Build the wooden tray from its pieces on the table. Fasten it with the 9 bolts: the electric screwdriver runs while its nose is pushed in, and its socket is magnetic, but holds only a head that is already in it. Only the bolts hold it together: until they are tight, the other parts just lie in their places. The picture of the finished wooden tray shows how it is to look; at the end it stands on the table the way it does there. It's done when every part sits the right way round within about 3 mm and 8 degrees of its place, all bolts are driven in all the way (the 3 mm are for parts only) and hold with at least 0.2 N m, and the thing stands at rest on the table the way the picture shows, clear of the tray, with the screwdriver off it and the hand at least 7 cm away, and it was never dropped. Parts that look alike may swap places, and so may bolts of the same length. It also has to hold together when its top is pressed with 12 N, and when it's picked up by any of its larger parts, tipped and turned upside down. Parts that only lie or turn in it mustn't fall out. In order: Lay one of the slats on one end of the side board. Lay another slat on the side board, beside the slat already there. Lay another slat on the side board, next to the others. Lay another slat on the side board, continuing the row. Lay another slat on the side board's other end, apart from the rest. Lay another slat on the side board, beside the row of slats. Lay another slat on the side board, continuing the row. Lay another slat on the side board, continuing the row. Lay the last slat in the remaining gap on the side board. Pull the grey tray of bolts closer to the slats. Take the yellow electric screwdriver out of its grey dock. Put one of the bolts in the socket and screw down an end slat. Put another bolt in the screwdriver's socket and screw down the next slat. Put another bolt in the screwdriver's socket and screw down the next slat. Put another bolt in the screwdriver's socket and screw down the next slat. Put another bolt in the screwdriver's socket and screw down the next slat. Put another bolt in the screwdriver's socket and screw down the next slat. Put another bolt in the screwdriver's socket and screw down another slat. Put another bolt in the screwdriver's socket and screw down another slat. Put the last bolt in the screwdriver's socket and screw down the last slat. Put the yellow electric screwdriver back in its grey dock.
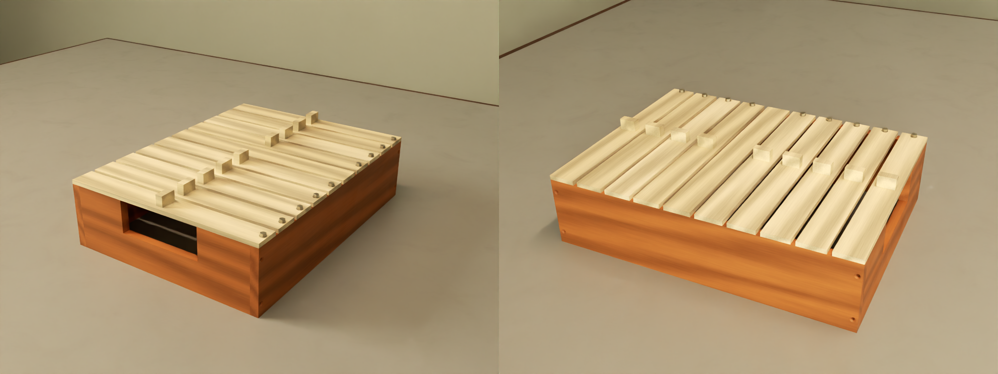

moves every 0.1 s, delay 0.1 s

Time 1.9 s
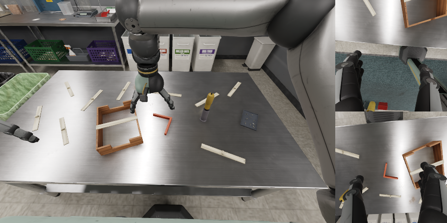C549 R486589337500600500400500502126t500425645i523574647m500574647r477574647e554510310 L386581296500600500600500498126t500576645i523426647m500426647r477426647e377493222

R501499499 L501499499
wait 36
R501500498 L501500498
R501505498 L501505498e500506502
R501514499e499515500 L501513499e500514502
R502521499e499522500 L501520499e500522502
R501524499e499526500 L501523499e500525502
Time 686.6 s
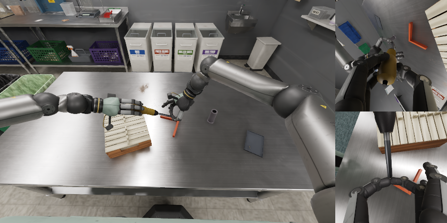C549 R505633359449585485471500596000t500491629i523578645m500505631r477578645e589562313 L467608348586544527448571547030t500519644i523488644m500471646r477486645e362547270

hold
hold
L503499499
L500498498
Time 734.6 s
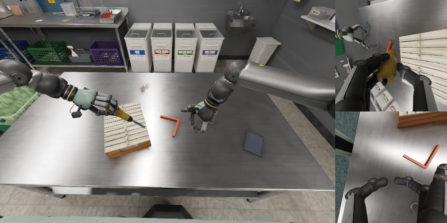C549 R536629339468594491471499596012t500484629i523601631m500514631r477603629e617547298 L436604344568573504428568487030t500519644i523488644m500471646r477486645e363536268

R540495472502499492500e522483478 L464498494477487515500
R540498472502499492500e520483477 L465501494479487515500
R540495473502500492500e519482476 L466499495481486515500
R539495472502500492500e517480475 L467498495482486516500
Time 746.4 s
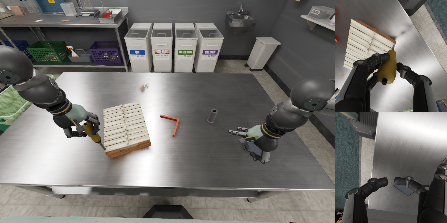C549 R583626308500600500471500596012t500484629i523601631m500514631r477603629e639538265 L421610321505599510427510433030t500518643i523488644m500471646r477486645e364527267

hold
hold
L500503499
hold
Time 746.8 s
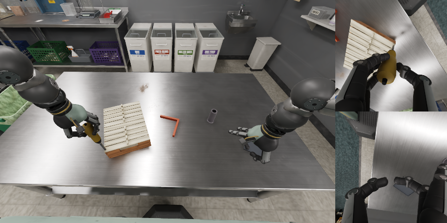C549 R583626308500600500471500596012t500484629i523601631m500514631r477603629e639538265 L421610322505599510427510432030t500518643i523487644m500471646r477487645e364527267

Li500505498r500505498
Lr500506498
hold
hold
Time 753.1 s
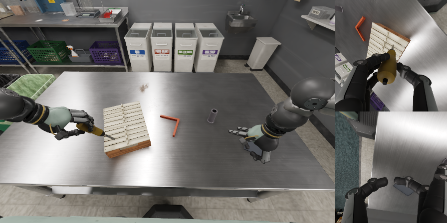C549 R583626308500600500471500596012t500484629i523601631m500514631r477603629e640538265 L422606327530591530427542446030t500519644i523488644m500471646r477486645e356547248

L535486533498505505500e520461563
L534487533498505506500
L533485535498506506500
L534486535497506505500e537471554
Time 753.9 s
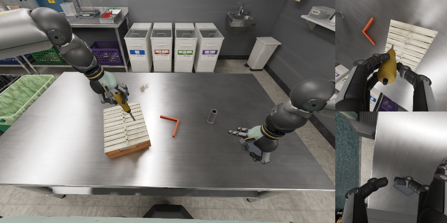C549 R583626307500600500471500596012t500484629i523601631m500514631r477603629e639538264 L451596358519597517413524456030t500519644i523488644m500471646r477486645e385521294

L530487534497506505500
L530486534498506505500
L529487533498505504500e563483524
L527487532497505504500
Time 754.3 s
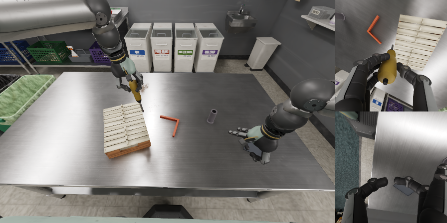C549 R583626307500600500471500596012t500484629i523601631m500514631r477603629e639538264 L464592372513599510409515463030t500519644i523488644m500471646r477486645e409512306

L524487529498505504500e564492516
L521491522498504503500t500474487
L513493514
L506496507500501501500
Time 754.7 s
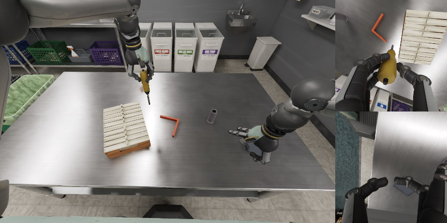C549 R583626307500600500471500596012t500484629i523601631m500514631r477603629e639538264 L472588383508599506406510468030t500519644i523488644m500471646r477486645e431510311

hold
L499498499
hold
hold
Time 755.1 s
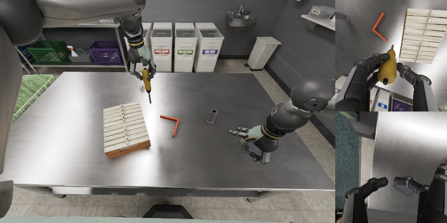C549 R583626307500600500471500596012t500484629i523601631m500514631r477603629e639538264 L473588384508600506406509468030t500519644i523488644m500471646r477486645e434510311

hold
B500499499
Li500503499 B501493491
B503481476
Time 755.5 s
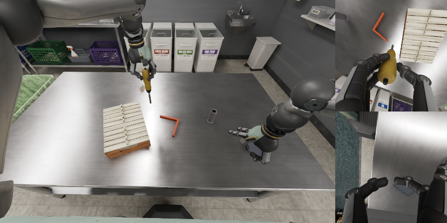C549 R583626307500600500471500596012t500484629i523601631m500514631r477603629e640538264 L473588384508599506406510468030t500519644i523488644m500471646r477486645e435510311

B505468458
B506457445
B507450436
B507448434
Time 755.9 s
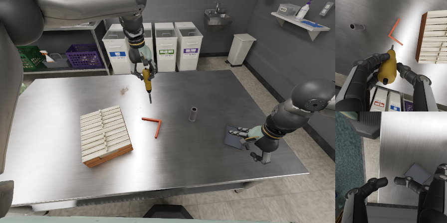C549 R583626307500600500471500596012t500484629i523601631m500514631r477603629e640538263 L474588384508600506406509468030t500519644i523488644m500471646r477486645e435510311

B506451438
B505458446
B504468458
B502481475
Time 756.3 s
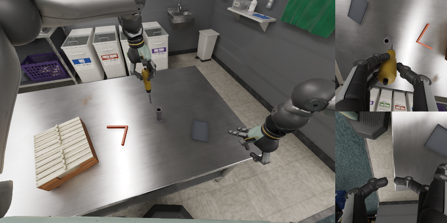C549 R582626307499600500471500596012t500484629i523601631m500514631r477603629e637538264 L472587384507600506406509468030t500519644i523488644m500471646r477486645e431510311

hold
hold
hold
hold
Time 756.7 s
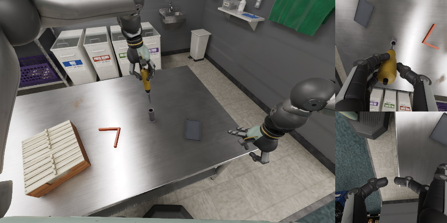C549 R582625307500600500471500596012t500484629i523601631m500514631r477603629e640538265 L472588384508599506406510468030t500519644i523488644m500471646r477486645e434510311

hold
hold
hold
hold
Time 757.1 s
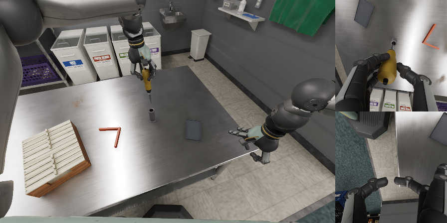C549 R583626307500600500471500596012t500484629i523601631m500514631r477603629e638538264 L473588384508600506406509468030t500519644i523488644m500471646r477486645e434510311

hold
hold
hold
hold
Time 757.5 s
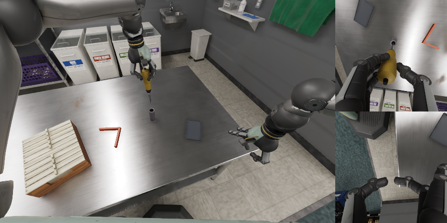C549 R583626307500600500471500596012t500484629i523601631m500514631r477603629e639538264 L473588384508600506406509468030t500519644i523488644m500471646r477486645e434510311

hold
hold
hold
hold
hold
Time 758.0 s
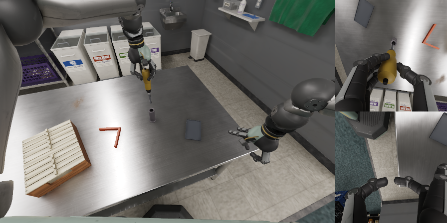C549 R583626307500600500471500596012t500484629i523601631m500514631r477603629e639538264 L473588384508600506406509468030t500519644i523488644m500471646r477486645e434510311

hold
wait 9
L499500498500502500500
L499502499500505500500
L499506499501510500500
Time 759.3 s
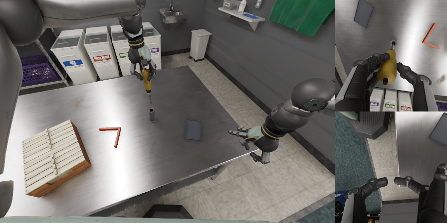C549 R583626307500600500471500596012t500484629i523601631m500514631r477603629e639538264 L473589384508600505405509471030t500519644i523488644m500471646r477486645e434511311

L499509499501516500500
L498513500501521500500
L499515500501523500500
L499515500501522500500
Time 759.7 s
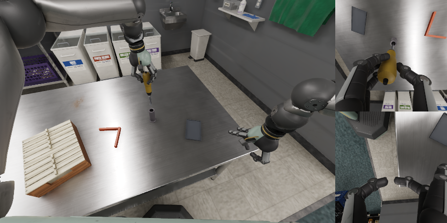C549 R583626307500600500471500596012t500484629i523601631m500514631r477603629e639538264 L473595384509600504400509500030t500519644i523488644m500471646r477486645e434512312

L499512499501518500500
L499507499501512500500
L499502498501507500500
hold
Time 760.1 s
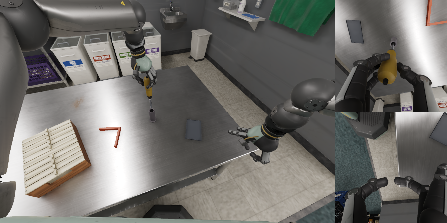C549 R583626307500600500471500596012t500484629i523601631m500514631r477603629e639538264 L473599385509600504402508520030t500519644i523488644m500471646r477486645e434513313

hold
hold
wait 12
L499501499t500473487
L499503498
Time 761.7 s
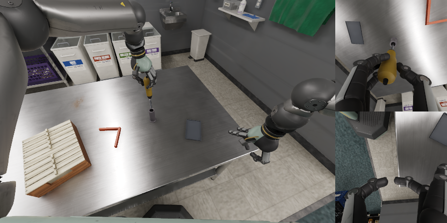C549 R583626307500600500471500596012t500484629i523601631m500514631r477603629e639538264 L473599385509599504402508520030t500519644i523488644m500471646r477486645e434514313

L499507498
L498512498
L498517498
L498521498
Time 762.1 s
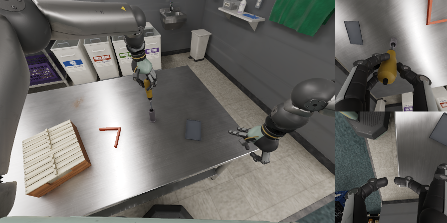C549 R583626307500600500471500596012t500484629i523601631m500514631r477603629e639538264 L473604385509600504402508520030t500519644i523488644m500471646r477486645e433517314

L498524499
L499525498
L499525498
L499523498e501521507
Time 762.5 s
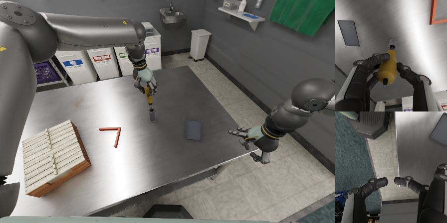C549 R583626307500600500471500596012t500484629i523601631m500514631r477603629e639538264 L473615384509600503402508520030t500519644i523488644m500471646r477486645e432523316

L499518498
L499512499500500500500
L499507499
L499504499
